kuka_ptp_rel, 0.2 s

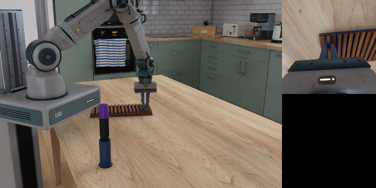R joints -57 51 10 102 -18 28 -44, 271 465 44, 0 0 -100, -83 -55 0, 11. Torso joints 561. Base. Camera 910 -866 513, -43 86 -27, 90 45 0

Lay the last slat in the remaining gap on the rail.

PTP_REL {A1 -0.10, A2 0.42, A3 -0.11, A4 -0.14, A5 -0.09, A6 -0.30, A7 0.09}
GRIP(8.7)
